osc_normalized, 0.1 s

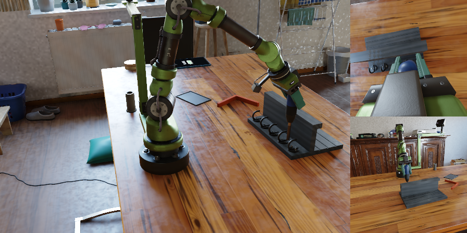R 447 -45 941, 53 4 -85, 9 -100 1, 40. Camera -171 -1057 1447, 18 88 -44, 97 -22 -4

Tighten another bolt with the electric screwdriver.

[0.002, -0.047, -0.009, 0.000, 0.000, 0.000, 1.00]
